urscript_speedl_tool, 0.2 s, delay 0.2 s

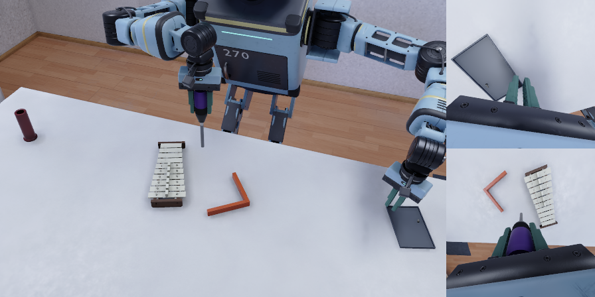R -62 697 953, -1 100 -5, -100 0 7, 37. L 483 905 777, -12 99 4, -69 -11 71, 11. Base. Camera 965, 0 67 75, 100 0 0

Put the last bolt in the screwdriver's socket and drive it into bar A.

speedl(in_tool([0.000, 0.000, 0.000, 0.00, 0.00, 0.00]), a=5) # right
rq_move(252) # right
speedl(in_tool([-0.081, -0.132, 0.025, 0.17, -0.05, -0.22]), a=5) # left
rq_move(230) # left
set_base([0.000, 0.000, 0.00])
